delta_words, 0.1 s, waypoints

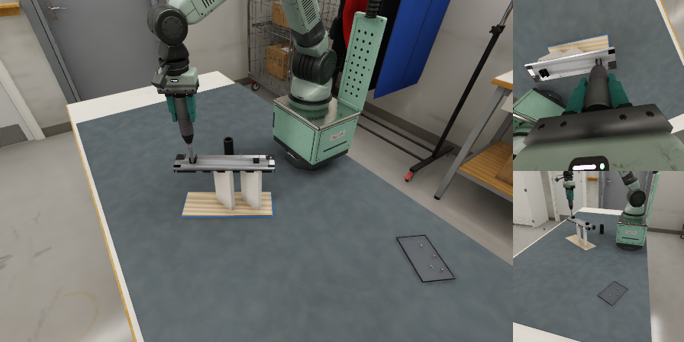R -194 372 670, 0 100 0, -100 0 -1, 37. Camera 1482, 0 65 76, 100 0 0

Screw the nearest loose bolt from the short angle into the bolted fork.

R down 3 away 2 tipaway 0 close 36
